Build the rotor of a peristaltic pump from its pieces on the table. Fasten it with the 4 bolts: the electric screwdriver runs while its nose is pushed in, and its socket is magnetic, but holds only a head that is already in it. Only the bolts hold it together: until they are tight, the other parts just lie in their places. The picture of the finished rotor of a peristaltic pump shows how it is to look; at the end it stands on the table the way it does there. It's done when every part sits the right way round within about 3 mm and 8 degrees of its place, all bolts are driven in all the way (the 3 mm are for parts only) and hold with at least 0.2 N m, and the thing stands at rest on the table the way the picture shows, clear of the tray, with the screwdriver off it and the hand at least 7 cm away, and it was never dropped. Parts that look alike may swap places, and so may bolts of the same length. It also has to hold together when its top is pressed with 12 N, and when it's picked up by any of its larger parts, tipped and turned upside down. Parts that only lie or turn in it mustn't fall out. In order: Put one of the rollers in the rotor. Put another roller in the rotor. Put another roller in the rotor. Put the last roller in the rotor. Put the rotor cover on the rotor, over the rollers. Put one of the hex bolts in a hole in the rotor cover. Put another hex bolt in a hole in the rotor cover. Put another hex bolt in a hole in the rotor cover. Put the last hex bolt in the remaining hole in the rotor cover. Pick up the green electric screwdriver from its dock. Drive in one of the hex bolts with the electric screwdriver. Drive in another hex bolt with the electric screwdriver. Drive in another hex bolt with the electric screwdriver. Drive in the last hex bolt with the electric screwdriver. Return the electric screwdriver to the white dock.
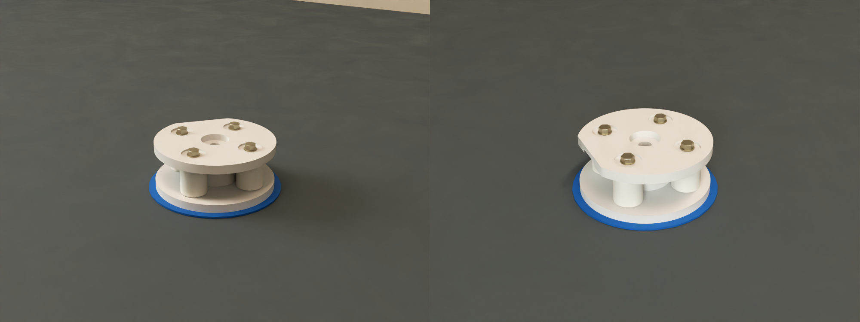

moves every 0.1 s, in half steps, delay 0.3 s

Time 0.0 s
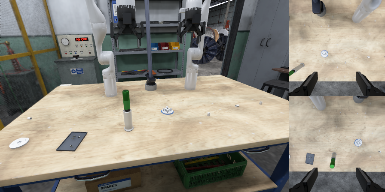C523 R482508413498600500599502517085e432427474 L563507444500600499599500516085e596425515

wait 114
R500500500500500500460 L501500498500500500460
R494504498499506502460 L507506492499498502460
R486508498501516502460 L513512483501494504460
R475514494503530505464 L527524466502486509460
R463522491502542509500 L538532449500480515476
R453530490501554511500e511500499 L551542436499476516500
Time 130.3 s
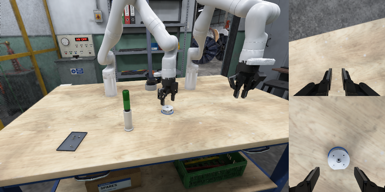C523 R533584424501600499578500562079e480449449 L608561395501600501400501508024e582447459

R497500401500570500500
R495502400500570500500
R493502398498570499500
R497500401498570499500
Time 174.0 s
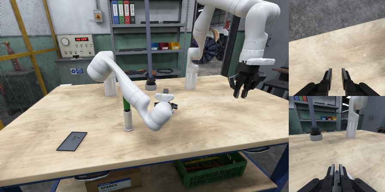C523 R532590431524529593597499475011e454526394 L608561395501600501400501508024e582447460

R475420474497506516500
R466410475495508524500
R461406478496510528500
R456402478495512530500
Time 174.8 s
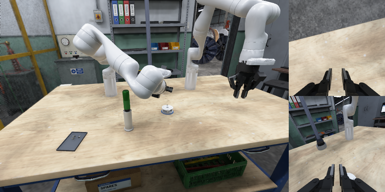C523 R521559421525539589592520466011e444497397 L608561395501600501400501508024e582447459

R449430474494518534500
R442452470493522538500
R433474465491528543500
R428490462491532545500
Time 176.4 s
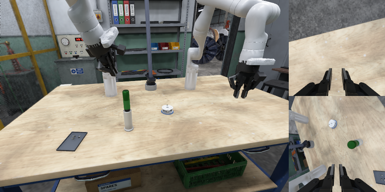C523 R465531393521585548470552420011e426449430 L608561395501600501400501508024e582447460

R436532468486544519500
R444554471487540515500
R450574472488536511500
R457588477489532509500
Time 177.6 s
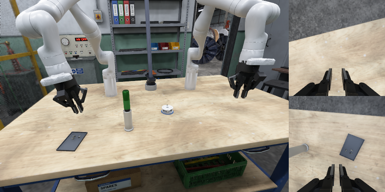C523 R429568375514599509405516473011e420447433 L608561395501600501400501508024e582447460

R497528497498504501500
R501510498
hold
R500502500
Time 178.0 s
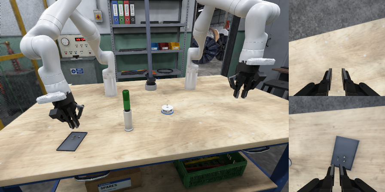C523 R423584372514599503402514486011e418452427 L608561395501600501400501508024e582447460

hold
hold
hold
hold
hold
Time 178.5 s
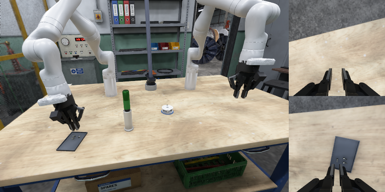C523 R423585372513599502402513486011e418452427 L608561395501600501400501508024e582447460

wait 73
R500502500
R502508499
R503516497
R504526495
R502530492
R504536495
R504534495498502499500
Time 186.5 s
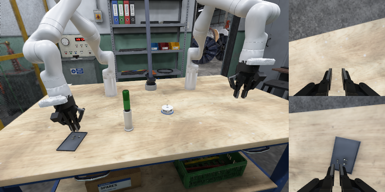C523 R423587372513599502402513486011e418454426 L608561395501600501400501508024e582447460

R502526499
R502518501
R502508499
R502506499
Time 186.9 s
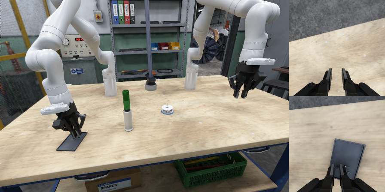C523 R424594370513599502402513487011e418458422 L608561395501600501400501508024e582447460

R501502498500500500489
hold
hold
hold
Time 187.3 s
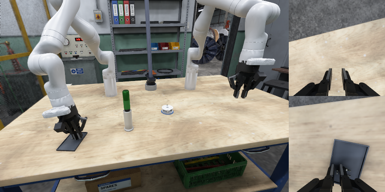C523 R424596370513599501402513487011e418459421 L608561395501600501400501508024e582447460

hold
hold
hold
hold
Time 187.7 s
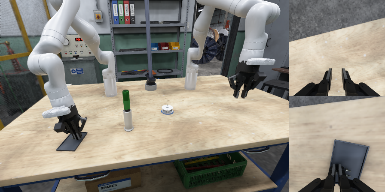C523 R425596370513599501402513487006e418459421 L608561395501600501400501508024e582447460

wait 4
R499500498
R497498495
R497498489499500502500
R494498484500500506500
R496500484500500515500
R497500489498500520514
R502500494497500516505
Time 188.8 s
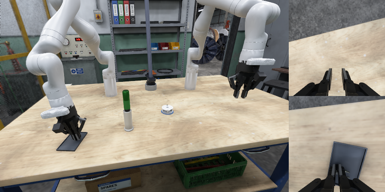C523 R424596368512599501402512487006e418459420 L608561395501600501400501508024e582447460

hold
hold
L500500500
hold
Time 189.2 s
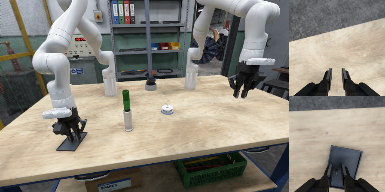C523 R423596366502600500401502487011e426459419 L608561395501600501400501508024e582447460

hold
R499500502
hold
R499502502
R500504500
R500504500500500500489
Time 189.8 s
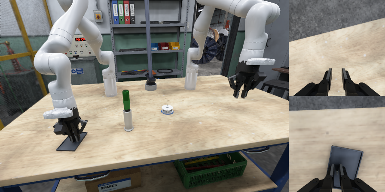C523 R424596366502600500401502487011e427459419 L608561395501600501400501508024e582447460

hold
hold
hold
hold
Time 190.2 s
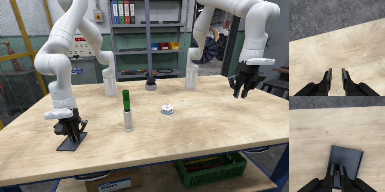C523 R424597367502600500401502487011e427459419 L608561395501600501400501508024e582447460

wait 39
R500498500
R500492500
R500480500
R500466500500498500500
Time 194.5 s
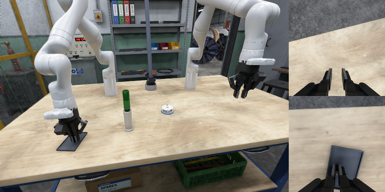C523 R424597366502600500401502487006e427459419 L608561395501600501400501508024e582447460

R509460498502494501500
R528458498506484500500
R552466499509472497500
R574476497512460493500
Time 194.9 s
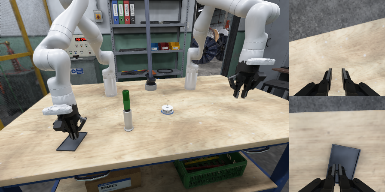C523 R424591367501600500401501486006e427457421 L608561395501600501400501508024e582447460

R591488496517452491500
R601496497520446489500
R605498498519442487500
R605498498517442484500
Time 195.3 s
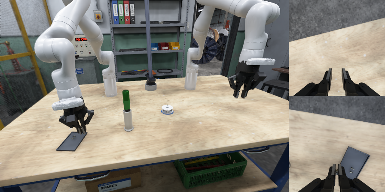C523 R436585366504600508407507463006e429456422 L608561395501600501400501508024e582447460

R605498498518442482500
R605498498517444480500
R604498500517444478500
R602498500516446476500
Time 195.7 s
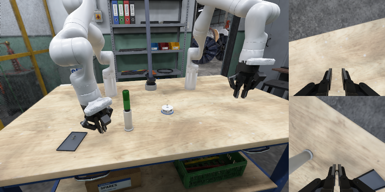C523 R458583365507597523432522430006e435466414 L608561395501600501400501508024e582447460

R602498502516448474500
R597500512515448471500
R589500529514448469500
R580498547514448467500
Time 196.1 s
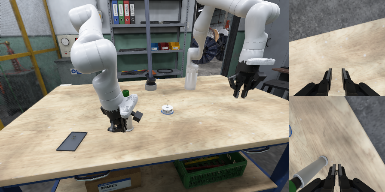C523 R480582364510592538470539413006e443480404 L608561395501600501400501508024e582447460

R572496566514450467500
R567496577513452464500
R565496582512452462500
R562494584512454460500
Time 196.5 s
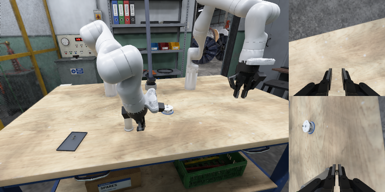C523 R498581371513585551514550414006e452495399 L608561395501600501400501508024e582447460

R562494586511456457500
R562494584511458457500
R564492584511458455500
R564492584510460453500
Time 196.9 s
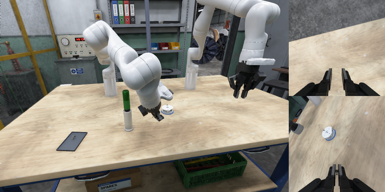C523 R512580388515576563557546431006e454496399 L608561395501600501400501508024e582447459

R561496583509464455500
R553502574508468459500
R545510564507474464500
R532518545504484474500
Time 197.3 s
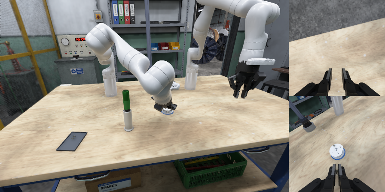C523 R526579406518565574587525457006e456499399 L608561395501600501400501508024e582447459

R520522529503492484500
R509520513
R501516504
R501506498500500500500
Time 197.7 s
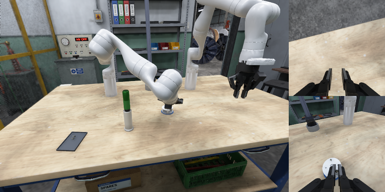C523 R535582419519558579596505473006e459505398 L608561395501600501400501508024e582447460

hold
hold
hold
hold
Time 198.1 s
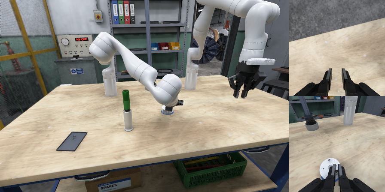C523 R536585419520557580596503474006e459507397 L608561395501600501400501508024e582447460

hold
Re510486507
Re519476512
R499500502e523474513
Re525476514
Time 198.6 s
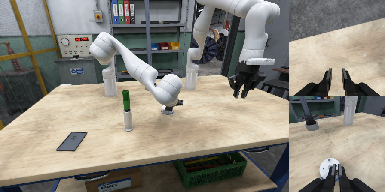C523 R536585420520557580596503474006e459507397 L608561395501600501400501508024e582447460

Re527478514
Re526480516
Re526482516
Re526484516
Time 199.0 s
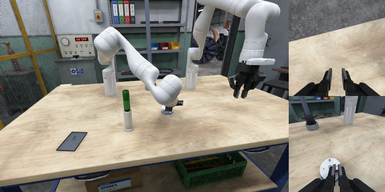C523 R536585420520557580596504474006e464502400 L608561395501600501400501508024e582447460

Re526484516
Re528486517
Re530488518
Re530490518
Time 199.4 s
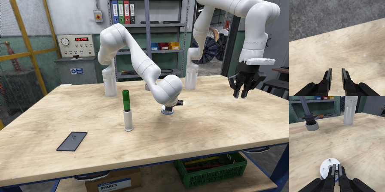C523 R536585420520557580596503474006e470498403 L608561395501600501400501508024e582447459

Re530492518
Re528494517
hold
hold
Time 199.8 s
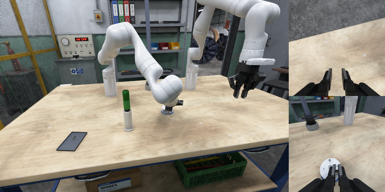C523 R536585420520557580596504474006e476496407 L608561395501600501400501508024e582447459

hold
hold
hold
hold
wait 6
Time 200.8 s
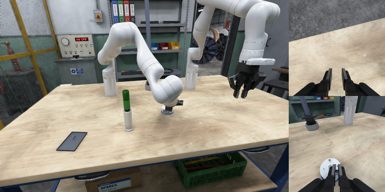C523 R536585420520557580596504474006e479495409 L608561395501600501400501508024e582447460

hold
R501502504498500499500
R503504511496500499500
R506506521494498500500
R508508528492498500500
R506508527492498500500
R503506518494500500500
R503508509498500499500
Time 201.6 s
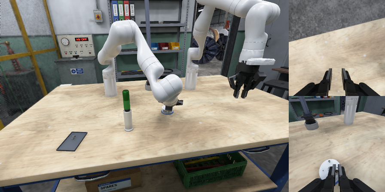C523 R536586422519559578597503474006e480492411 L608561395501600501400501508024e582447460

R501512504504500499500
R500512500509500497500
R499508498509500497500
R501506498509500497500
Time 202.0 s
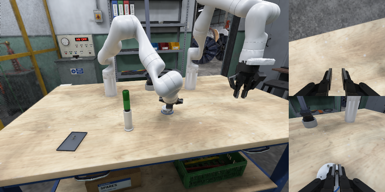C523 R538587426519562576597501475006e481488413 L608561395501600501400501508024e582447460

R500504500509500498500
R498504499509500498500
R500502500509500498500
R500504500511500497500
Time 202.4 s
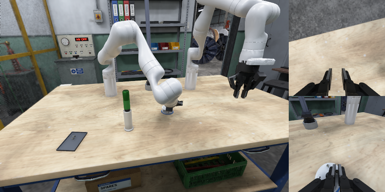C523 R538589426520557580597501475006e480494410 L608561395501600501400501508024e582447460

R499504502511500497500
R498504499514500496500
R499502498516500494500
R499504498518500495500
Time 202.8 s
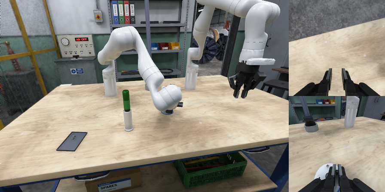C523 R538589426521550584597501475006e480500407 L608561395501600501400501508024e582447460

R499504496516500496500
R499504498516500496500
R499504498516500496500
R499504498511500497500
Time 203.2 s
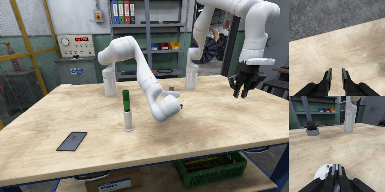C523 R537590426523540589597501475006e478510404 L608561395501600501400501508024e582447460

hold
hold
hold
R500500500500500500500
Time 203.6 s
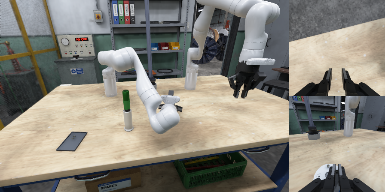C523 R537591425523530592597501475006e477521402 L608561395501600501400501508024e582447460

hold
hold
hold
hold
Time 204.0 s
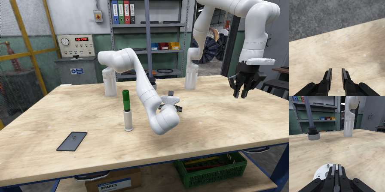C523 R537591425524530593597501475006e477521402 L608561395501600501400501508024e582447460

hold
hold
hold
hold
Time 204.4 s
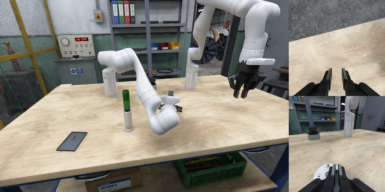C523 R537591425524530593597501475006e477521402 L608561395501600501400501508024e582447460

hold
hold
hold
hold
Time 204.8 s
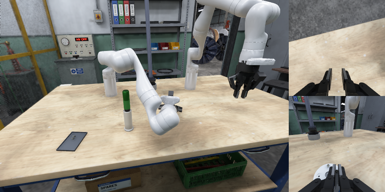C523 R537591425524530593597501475006e477521402 L608561395501600501400501508024e582447460

hold
hold
hold
hold
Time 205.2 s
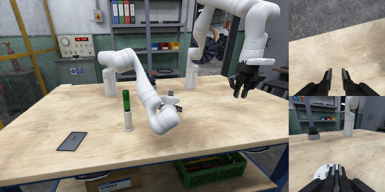C523 R537591425524530593597501475006e477521402 L608561395501600501400501508024e582447460

hold
hold
hold
hold
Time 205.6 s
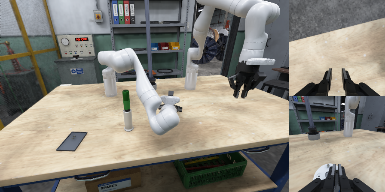C523 R537591425524530593597501475006e477521402 L608561395501600501400501508024e582447460

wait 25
R500500500500500500514
R500500500500500500505
hold
hold
hold
R500496500
R499492498
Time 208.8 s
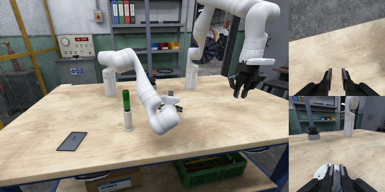C523 R537591425524530593597501475022e477521402 L608561395501600501400501508024e582447460

R498482493
R497472489
R491458483499502502500e498470501
R482450476498502506500
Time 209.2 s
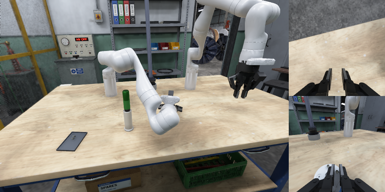C523 R537590425524529593597501475011e477520402 L608561395501600501400501508024e582447460

R467442471494504513500
R452438467492506520500
R438436462487510528500
R429440466486512533500
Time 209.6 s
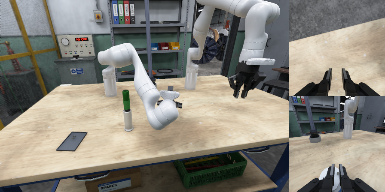C523 R535582421524531592597502474011e476514402 L608561395501600501400501508024e582447460

R425436465484512533500
R423436464486514533500
R421438464484516533500
R421438466484516533500
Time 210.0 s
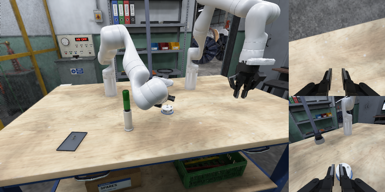C523 R522569414523543587592518466011e469495404 L608561395501600501400501508024e582447459

R422436466484516533500e478426539
R424436467484518531500
R424436469482520530500
R421440466483520528500
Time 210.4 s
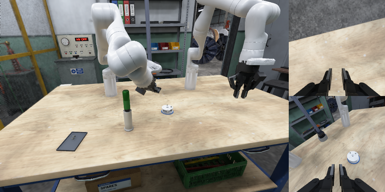C523 R505555407521558579581535452011e461475411 L608561395501600501400501508024e582447459

R424444467483520528500
R424458467483522528500
R424482467482524526500e488464532
R424512467482526524500
